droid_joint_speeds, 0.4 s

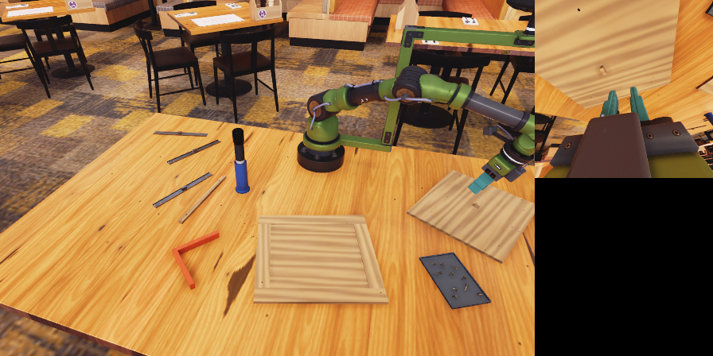R joints -57 57 31 54 -59 115 -9, 157 471 103, -15 -31 -94, 80 -59 6, 24. Camera 1059 164 720, -75 -26 -60, -31 95 -2

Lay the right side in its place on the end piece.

[-0.15, 0.51, 0.33, -0.52, -0.52, 0.33, -0.37, 0.75]
